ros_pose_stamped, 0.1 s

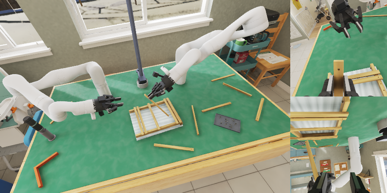R 342 -199 208, -24 91 -33, -97 -22 10, 38. L 380 3 239, 18 -84 -52, -95 -2 -30, 15. Camera 908 -96 795, -69 8 -72, 21 97 -10
right_pose: {position: {x: 0.3424, y: -0.1990, z: 0.2079}, orientation: {x: -0.619, y: 0.531, z: 0.478, w: 0.326}}
right_gripper: {position: 0.0377}
left_pose: {position: {x: 0.3799, y: 0.0027, z: 0.2386}, orientation: {x: 0.569, y: -0.660, z: 0.431, w: 0.234}}
left_gripper: {position: 0.0148}

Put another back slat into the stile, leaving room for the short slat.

right_pose: {position: {x: 0.3233, y: -0.2319, z: 0.1999}, orientation: {x: -0.655, y: 0.528, z: 0.438, w: 0.317}}
left_pose: {position: {x: 0.3719, y: -0.0077, z: 0.2191}, orientation: {x: 0.524, y: -0.738, z: 0.390, w: 0.171}}
left_gripper: {position: 0.0000}
